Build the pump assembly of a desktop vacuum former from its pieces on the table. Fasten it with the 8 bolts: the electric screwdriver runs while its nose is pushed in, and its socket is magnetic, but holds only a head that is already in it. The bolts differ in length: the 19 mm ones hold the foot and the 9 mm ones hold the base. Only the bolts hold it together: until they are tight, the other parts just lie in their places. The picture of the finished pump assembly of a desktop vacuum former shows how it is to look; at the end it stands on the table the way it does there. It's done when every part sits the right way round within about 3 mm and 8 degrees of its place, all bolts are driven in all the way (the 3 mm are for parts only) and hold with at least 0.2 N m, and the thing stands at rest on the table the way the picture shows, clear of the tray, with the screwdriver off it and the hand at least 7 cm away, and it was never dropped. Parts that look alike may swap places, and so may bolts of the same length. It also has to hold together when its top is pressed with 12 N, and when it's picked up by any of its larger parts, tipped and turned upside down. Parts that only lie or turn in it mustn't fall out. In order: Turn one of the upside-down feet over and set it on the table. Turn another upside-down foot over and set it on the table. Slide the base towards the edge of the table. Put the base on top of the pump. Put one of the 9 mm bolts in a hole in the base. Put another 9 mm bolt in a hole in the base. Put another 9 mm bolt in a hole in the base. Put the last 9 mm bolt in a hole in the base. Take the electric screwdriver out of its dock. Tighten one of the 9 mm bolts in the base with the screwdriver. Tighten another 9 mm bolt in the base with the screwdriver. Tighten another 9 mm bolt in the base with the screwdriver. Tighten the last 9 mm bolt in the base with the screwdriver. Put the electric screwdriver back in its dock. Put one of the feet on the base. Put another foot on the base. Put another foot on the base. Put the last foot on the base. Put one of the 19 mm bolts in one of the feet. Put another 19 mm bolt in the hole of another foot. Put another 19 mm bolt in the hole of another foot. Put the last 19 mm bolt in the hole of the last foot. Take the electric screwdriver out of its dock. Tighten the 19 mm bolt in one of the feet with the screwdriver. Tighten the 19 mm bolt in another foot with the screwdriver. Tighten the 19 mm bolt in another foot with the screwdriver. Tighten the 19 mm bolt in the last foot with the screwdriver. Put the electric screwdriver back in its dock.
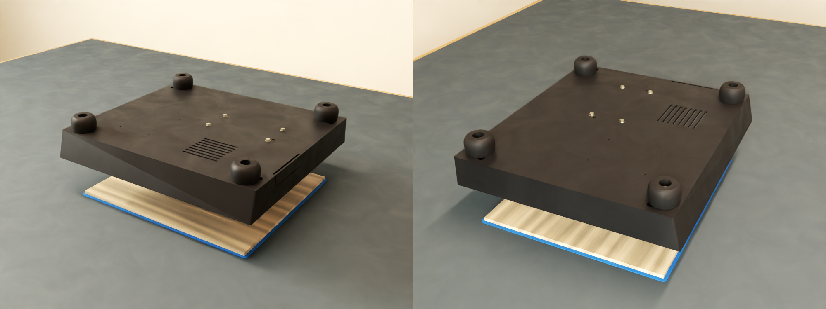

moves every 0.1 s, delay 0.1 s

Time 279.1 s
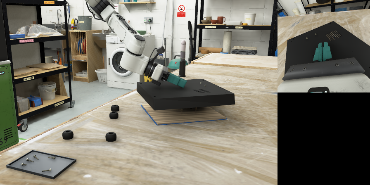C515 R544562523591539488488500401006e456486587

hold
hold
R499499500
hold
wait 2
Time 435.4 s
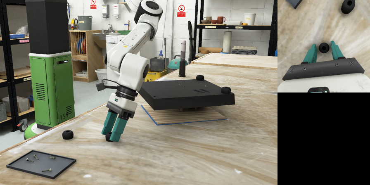C515 R475589455465591477446500584047e508496544

hold
R500499500500500500495
hold
R500499500500500500495
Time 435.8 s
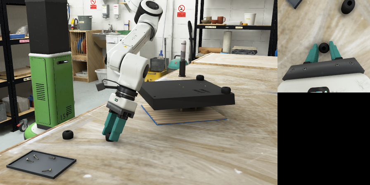C515 R475589455465591477446500584038e508496544

hold
R500500500500500500495
hold
hold
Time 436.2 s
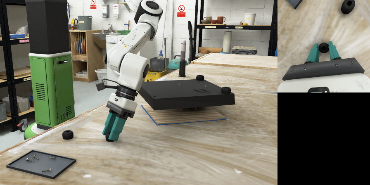C515 R475589455465591477446500584034e508496544

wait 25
R500497501
R500491501
R503483507500505500500
R508476519500515501500
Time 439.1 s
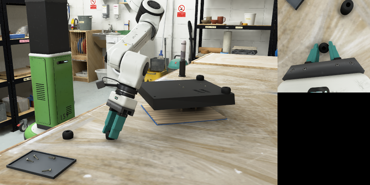C515 R476585456465591478448501585034e511495545

R512473532500523501500
R514473541500528501500
R515474547501530502500
R517475549501531502500e530488523
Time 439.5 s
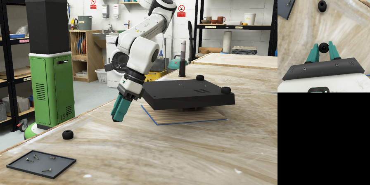C515 R481574472458590491482501598034e526490554

R517476549501531502500
R516478550501532501500
R516480550501532500500
R516482551501532500500
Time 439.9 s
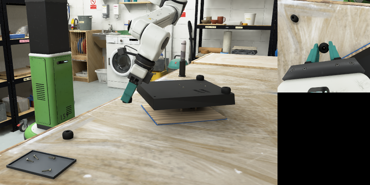C515 R488566490457590509521501598034e534485562

R516483552501532501500
R516484553501533500500
R515486554501533500500
R514489554501534499500e515485519
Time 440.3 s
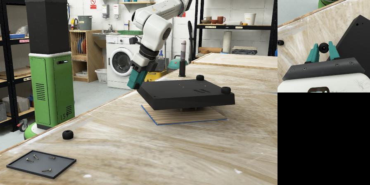C515 R495559514467590529567501574034e545476572

R514493554500534499500
R514496554500535499500
R513499553500535500500
R511503547500533500500
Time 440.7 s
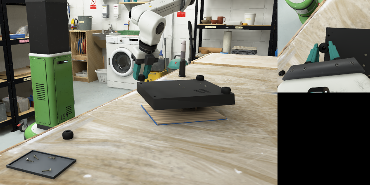C515 R501557536486591540594500533034e550469580

R508507536499527500500
R505510520500518500500
R502509508500509500500
R500505502
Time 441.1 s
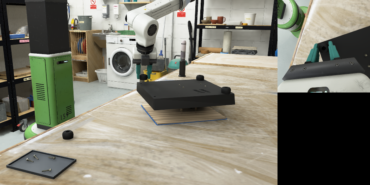C515 R503560546498591542600500505034e552468582

hold
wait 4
R500500500
R500503500
R499507499
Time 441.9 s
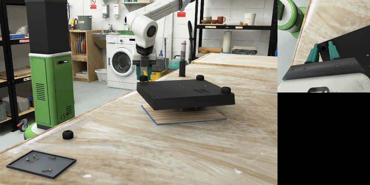C515 R503561547498591542600500505034e552468582

R499507499
R500505500
hold
R500501500
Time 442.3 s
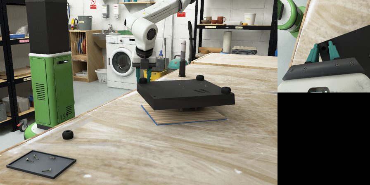C515 R503563546498591542600500505034e551469581

hold
hold
hold
R500501500500500499514
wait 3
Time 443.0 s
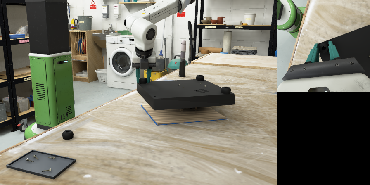C515 R503563546499591542600499505034e551469581

hold
hold
hold
hold
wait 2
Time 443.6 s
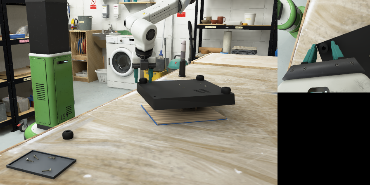C515 R503564546498591542600499505048e551469581

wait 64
R500495499
R500488498e502496502
R497480491501495501500
R491475483502489501500
R483481472504481501500
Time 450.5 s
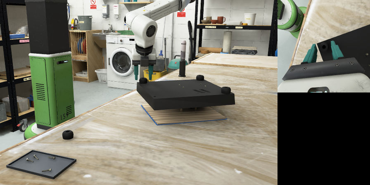C515 R502558544496590543599500510048e551467580

R474492463506475501500
R468501457506472502500
R467504455505472503500
R467506456504473503500e479522476
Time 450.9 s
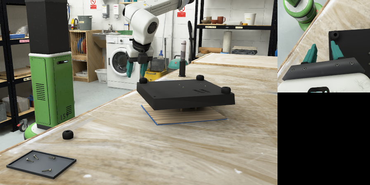C515 R491555528478587545590500544048e545473568

R466507456503474502500
R465509457502475502500
R466510457501476502500
R467512457500476501500
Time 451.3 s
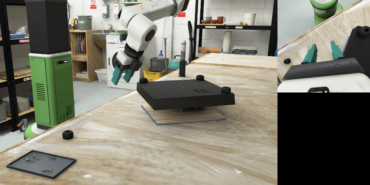C515 R479558512462584539570499571048e538479561

R468513456499476499500
R468514456498476498500
R468514457498476498500
R469514457498476497500
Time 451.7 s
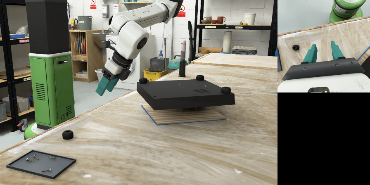C515 R463564491450584521538499593048e526486551

R469514457498476496500e473512484
R468515457498477495500
R467516458498477494500
R470517461498478493500
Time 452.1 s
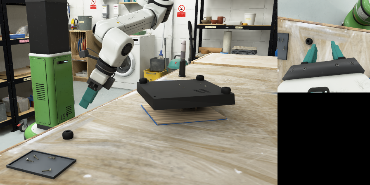C515 R452569475450587506509498600048e516489545

R475518466499479494500
R483517476499485496500
R491515486499492497500
R497509494
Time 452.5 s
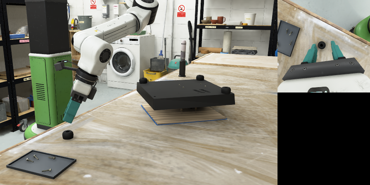C515 R441577462458590493480498598048e502491537

R499504498
hold
hold
hold
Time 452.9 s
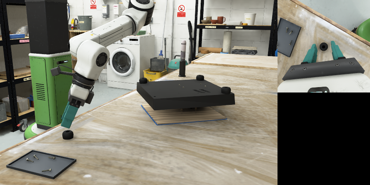C515 R440579460459591491478500598048e500492536

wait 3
R500501500
R500506499
R500513499
R500519499499500500500
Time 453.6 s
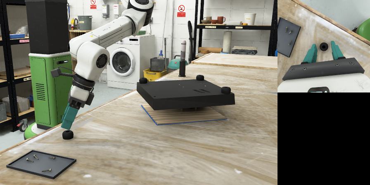C515 R440582460459591491478500598048e498493536

R501521499
R500516498
R499509499
hold
